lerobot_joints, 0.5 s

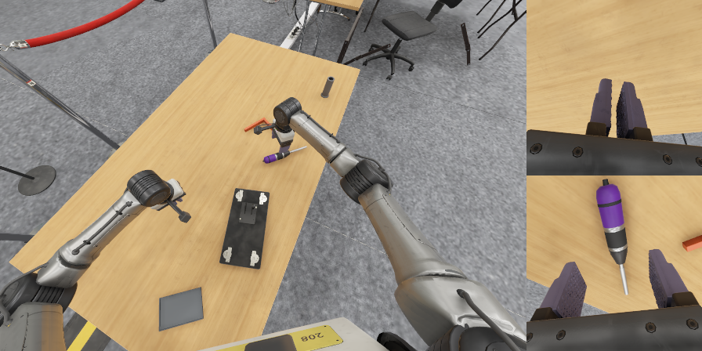R joints 56 18 -53 63 54 -93 112, 639 -159 894, -1 6 -100, 98 18 0, 70. L joints 38 49 -52 117 50 -97 79, 456 263 918, 16 7 -98, -43 90 -1, 10. Torso joints 391. Base. Head -10 65. Camera 219 -11 1517, 41 -7 -91, -18 -98 0
{"right_j1.pos": 56.0, "right_j2.pos": 17.8, "right_j3.pos": -53.0, "right_j4.pos": 62.8, "right_j5.pos": 53.6, "right_j6.pos": -92.9, "right_j7.pos": 112.3, "right_grip.pos": 74, "left_j1.pos": 37.9, "left_j2.pos": 48.7, "left_j3.pos": -51.5, "left_j4.pos": 117.1, "left_j5.pos": 49.7, "left_j6.pos": -97.1, "left_j7.pos": 78.5, "left_grip.pos": 11, "t1.pos": 390.7, "forward.pos": 0.0, "left.pos": 0.0, "turn_left.pos": 0.0, "pan.pos": -10.2, "tilt.pos": 65.5}

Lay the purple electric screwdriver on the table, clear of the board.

{"right_j1.pos": 56.8, "right_j2.pos": 18.1, "right_j3.pos": -53.2, "right_j4.pos": 63.6, "right_j5.pos": 54.3, "right_j6.pos": -94.0, "right_j7.pos": 112.8, "right_grip.pos": 74, "left_j1.pos": 37.9, "left_j2.pos": 48.8, "left_j3.pos": -51.5, "left_j4.pos": 117.1, "left_j5.pos": 49.8, "left_j6.pos": -97.2, "left_j7.pos": 78.5, "left_grip.pos": 11, "t1.pos": 390.6, "forward.pos": -0.1, "left.pos": -0.1, "turn_left.pos": 0.0, "pan.pos": -10.2, "tilt.pos": 65.5}
